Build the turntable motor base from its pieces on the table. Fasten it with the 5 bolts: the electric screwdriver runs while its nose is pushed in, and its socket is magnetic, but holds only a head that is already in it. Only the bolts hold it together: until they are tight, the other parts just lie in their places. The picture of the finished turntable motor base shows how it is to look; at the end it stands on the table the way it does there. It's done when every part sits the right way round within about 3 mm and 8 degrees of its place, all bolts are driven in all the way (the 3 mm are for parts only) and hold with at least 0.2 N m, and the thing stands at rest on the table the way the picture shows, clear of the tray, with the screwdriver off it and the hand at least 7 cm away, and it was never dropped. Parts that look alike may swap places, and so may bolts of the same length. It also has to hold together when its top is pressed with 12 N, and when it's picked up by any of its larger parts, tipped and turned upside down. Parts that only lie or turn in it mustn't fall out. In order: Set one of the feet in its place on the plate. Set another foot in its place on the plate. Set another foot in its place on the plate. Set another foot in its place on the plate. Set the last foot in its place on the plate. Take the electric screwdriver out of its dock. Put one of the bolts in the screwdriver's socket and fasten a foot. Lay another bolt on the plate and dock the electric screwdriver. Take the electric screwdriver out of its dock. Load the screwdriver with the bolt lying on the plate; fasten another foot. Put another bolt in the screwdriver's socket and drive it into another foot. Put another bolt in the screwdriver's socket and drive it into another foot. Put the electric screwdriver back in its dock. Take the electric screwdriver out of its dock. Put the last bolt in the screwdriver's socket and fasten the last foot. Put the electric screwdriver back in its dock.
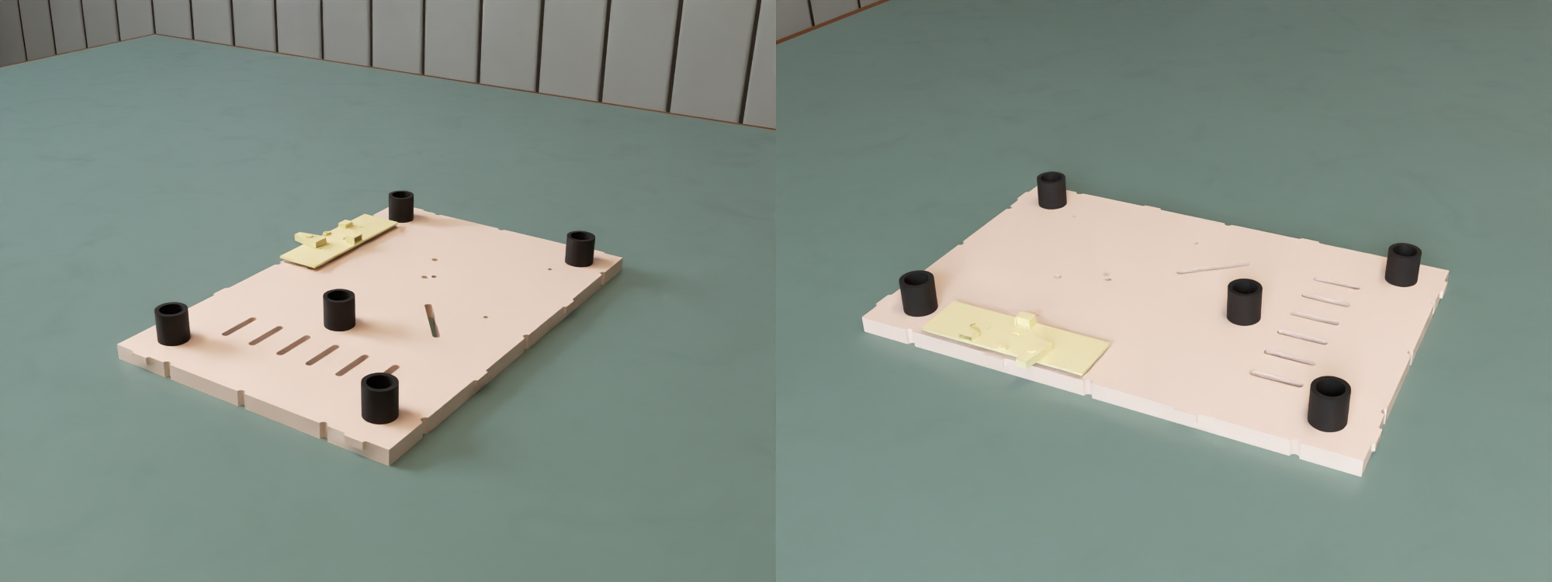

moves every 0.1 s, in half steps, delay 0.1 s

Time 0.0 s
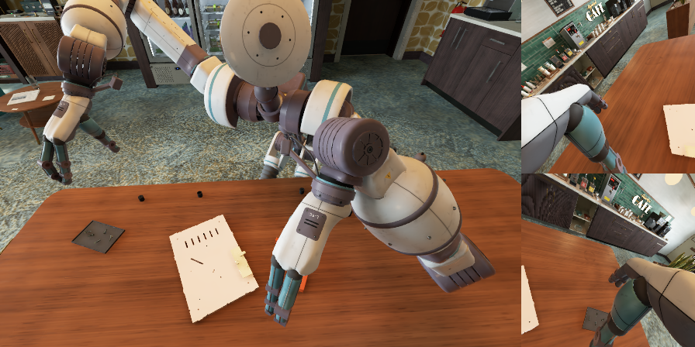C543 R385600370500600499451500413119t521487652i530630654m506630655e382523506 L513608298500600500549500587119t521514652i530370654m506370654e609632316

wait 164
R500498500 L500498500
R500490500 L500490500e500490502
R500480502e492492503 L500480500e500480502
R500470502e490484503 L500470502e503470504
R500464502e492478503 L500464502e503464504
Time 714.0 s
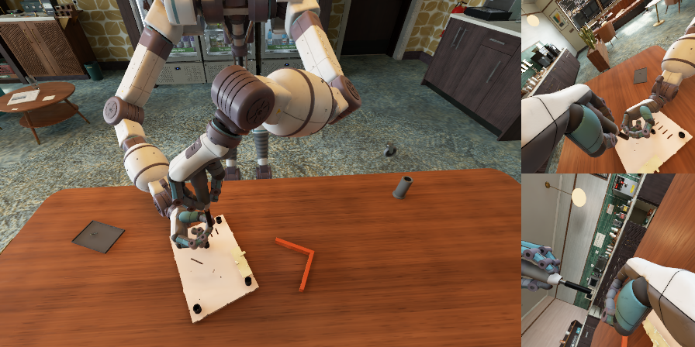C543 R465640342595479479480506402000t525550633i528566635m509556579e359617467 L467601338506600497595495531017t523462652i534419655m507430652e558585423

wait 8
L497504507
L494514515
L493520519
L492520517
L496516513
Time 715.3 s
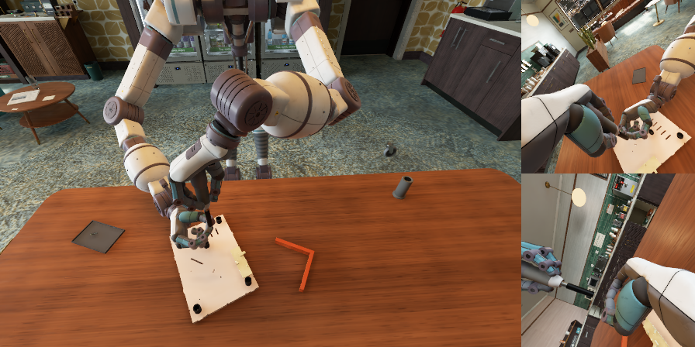C543 R465640342595479479480506402000t525550633i528566635m509556579e359617467 L466604340506600497595495531017t523462652i534419655m507430652e559588425

L497514507
Rt501508496
L500500500
hold
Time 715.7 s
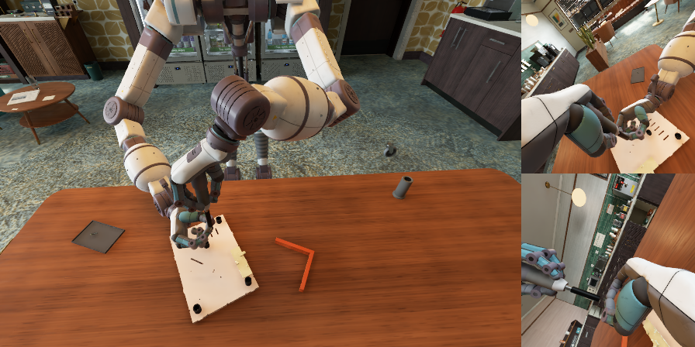C543 R465640342595479479480506402000t525550633i528566635m509556579e359617467 L465607342506600497595495531017t523462652i534419655m507430652e559589425

hold
hold
hold
hold
L500498500
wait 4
L500498500
L498498498
Rt501508495 L495500497
L495500497
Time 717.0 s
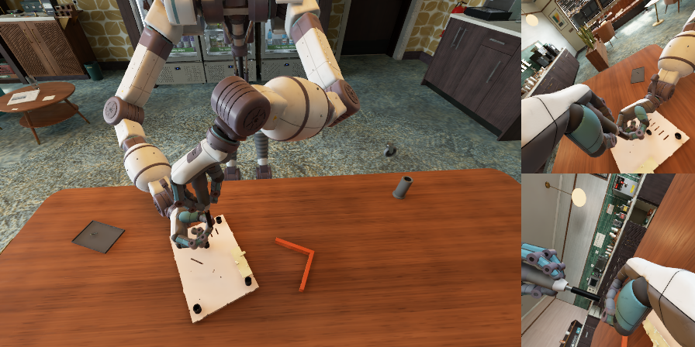C543 R465640342595479479480506402000t525550633i528566635m509556579e359617467 L465607341506600497595495531017t523462652i534419655m507430652e559589425

L498502498
L500502500
L500502500
L500502500
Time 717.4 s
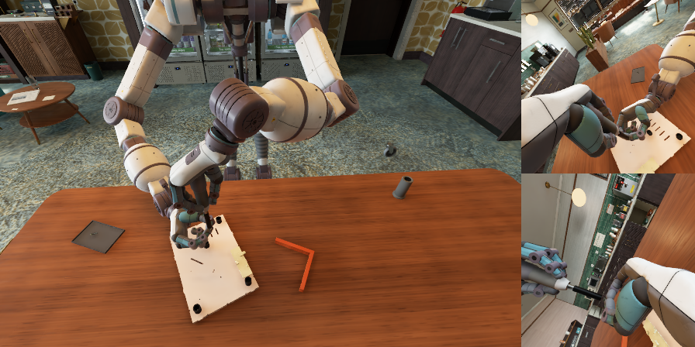C543 R465640342595479479480506402000t525550633i528566635m509556579e359617467 L464608341506600497595495531017t523462652i534419655m507430652e559589425

L500502500
L500504500
hold
L500502500
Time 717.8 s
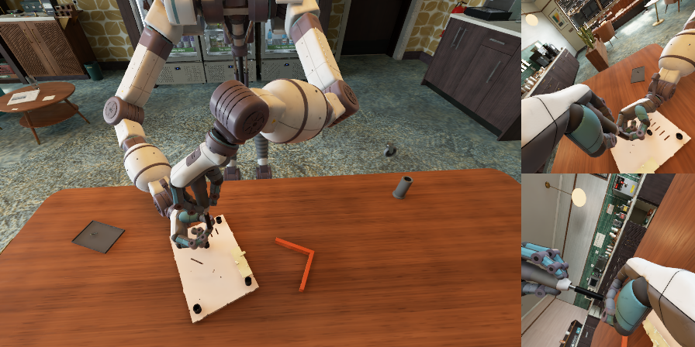C543 R465640342595479479480506402000t525550633i528566635m509556579e359617467 L465609341506600497595495531017t523462652i534419655m507430652e559589425

L500502502
L500504502
L500496500
hold
